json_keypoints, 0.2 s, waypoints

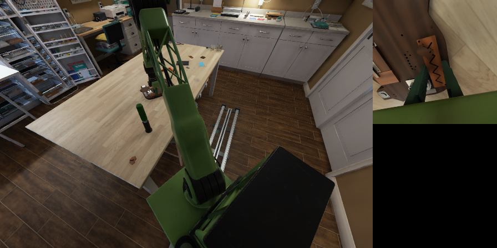R 853 -234 16, 0 3 -100, -99 17 0, 31. Base. Camera -2 145 710, 48 -41 -78, -65 -76 0
{"arm": {"points": [852.8, -237.0, 136.3, 878.4, -238.0, 16.2, 827.7, -229.2, 16.4]}, "base": [0.0, 0.0, 0.000]}

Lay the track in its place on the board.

{"arm": {"points": [852.8, -237.0, 136.3, 885.8, -239.3, 16.2, 820.3, -227.9, 16.4]}}
